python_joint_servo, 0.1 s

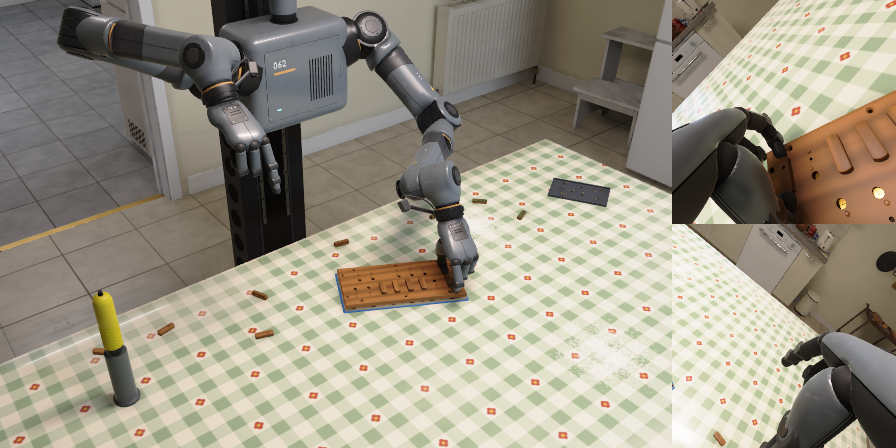R joints 46 122 -31 128 101 -56 37, 504 -360 346, 0 0 -100, 100 0 0, 71, tips 17 -13 122, 29 105 124, 6 44 75, -13 40 67. L joints 44 25 -52 85 25 -67 45, 647 18 20, -3 1 -100, -97 25 4, 21, tips 17 -21 108, 26 -72 108, 6 -45 63, -14 -43 56. Torso joints 587. Base. Camera 1477 -869 950, -68 48 -55, 59 81 -2
right.servo_j([0.805, 2.124, -0.545, 2.227, 1.769, -0.981, 0.645])
right.gripper.move(0.071)
right.move_thumb(0.017, -0.013, 0.122)
right.move_index(0.029, 0.105, 0.124)
right.move_middle(0.006, 0.044, 0.075)
right.move_ring(-0.013, 0.040, 0.067)
left.servo_j([0.766, 0.430, -0.907, 1.492, 0.437, -1.177, 0.783])
left.gripper.move(0.021)
left.move_thumb(0.017, -0.021, 0.108)
left.move_index(0.026, -0.072, 0.108)
left.move_middle(0.006, -0.045, 0.063)
left.move_ring(-0.014, -0.043, 0.056)
torso.move(0.587)
base.move(0.000, 0.000, 0.000)

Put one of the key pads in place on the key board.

right.move_index(0.029, 0.105, 0.123)
right.move_middle(0.006, 0.043, 0.075)
left.servo_j([0.766, 0.431, -0.907, 1.492, 0.436, -1.176, 0.783])
left.gripper.move(0.025)
left.move_thumb(0.017, -0.019, 0.108)
left.move_index(0.026, -0.074, 0.108)
left.move_ring(-0.013, -0.043, 0.056)
